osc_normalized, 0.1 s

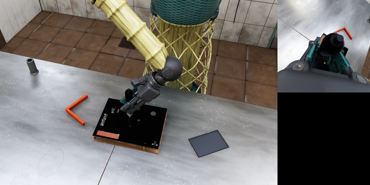R 757 -188 983, 15 -63 -76, -97 -23 0, 29. Base. Camera 1412 -43 1762, -68 -11 -73, -15 99 0

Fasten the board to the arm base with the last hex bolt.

[0.011, -0.141, -0.008, -0.012, -0.002, 0.091, 0.65, 0.000, 0.000, 0.000]
